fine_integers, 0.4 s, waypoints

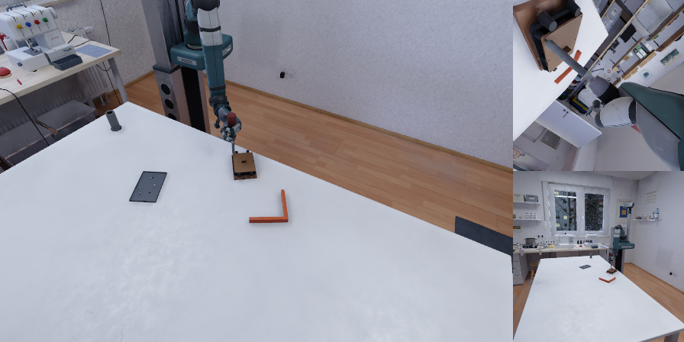R 483 -455 160, 16 -99 -2, 99 15 7, 0, tips 35 64 103, 21 39 66, 6 39 65. Base. Camera 942 -1101 780, -31 63 -71, 89 46 2
48278,-45527,16005,11432,12418,-10308,0,3480,6438,10264,2054,3879,6619,551,3902,6526,0,0,0

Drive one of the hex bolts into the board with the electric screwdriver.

48228,-45558,15730,11476,12530,-10324,0,3425,6559,10200,2115,4740,5762,612,4714,5742,19,0,-1
